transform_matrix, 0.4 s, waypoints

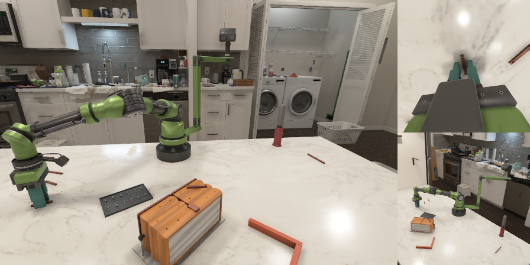R -64 -516 14, 0 0 -100, -88 48 0, 20. Camera 634 -599 417, -59 74 -33, 78 62 0
matrix: -0.484 -0.875 0.002 -0.064 -0.875 0.484 -0.001 -0.516 0.000 -0.002 -1.000 0.014; gripper: 0.020

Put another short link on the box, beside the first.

matrix: -0.484 -0.875 0.001 -0.065 -0.875 0.484 -0.002 -0.516 0.001 -0.002 -1.000 0.014; gripper: 0.000
